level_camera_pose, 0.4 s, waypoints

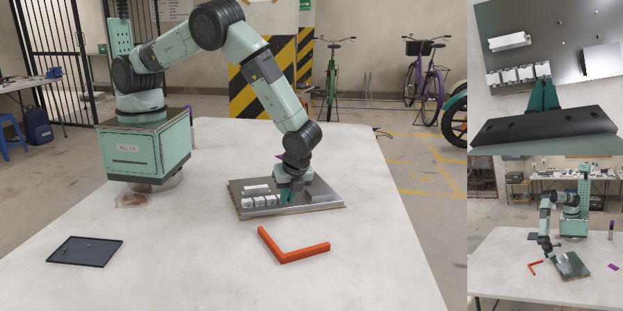R 138 459 810, -8 92 38, 98 1 19, 6. Camera 1271, -1 37 93, 100 2 0
R535615452492592538598501519006

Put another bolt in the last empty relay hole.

R535616452492592538598500519005
